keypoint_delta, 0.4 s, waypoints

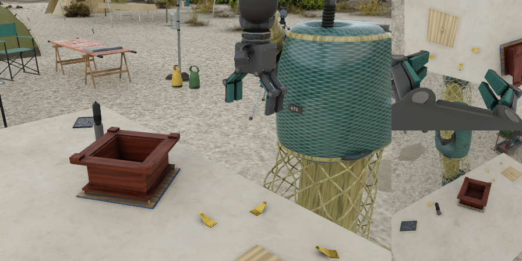R 131 265 809, 0 100 0, -64 0 77, 112. Base. Camera 661, 0 37 93, 100 1 0

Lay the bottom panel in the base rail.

R536499479507500504494502493 B500500557
